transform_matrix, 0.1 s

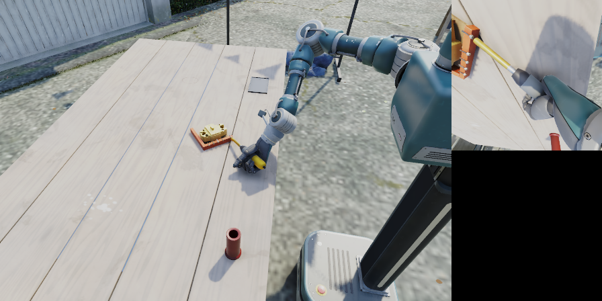R 534 -29 799, 79 58 -20, -19 -9 -98, 0, tips 12 46 122, 17 53 124, 6 40 73, -10 39 71, -22 38 69. Base. Camera 422 677 1538, 15 -71 -69, -98 -20 -1
matrix: 0.589 -0.191 0.786 0.534 -0.807 -0.086 0.584 -0.029 -0.043 -0.978 -0.205 0.799; gripper: 0.000; thumb: 0.012 0.046 0.122; index: 0.017 0.053 0.124; middle: 0.006 0.040 0.073; ring: -0.010 0.039 0.071; little: -0.022 0.038 0.069
base: 0.000 0.000 0.000

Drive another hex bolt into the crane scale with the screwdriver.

matrix: 0.589 -0.194 0.785 0.535 -0.807 -0.091 0.583 -0.032 -0.041 -0.977 -0.210 0.799; thumb: 0.019 0.073 0.107; index: 0.023 0.025 0.108; middle: 0.006 0.040 0.070; ring: -0.010 0.040 0.067; little: -0.021 0.039 0.060
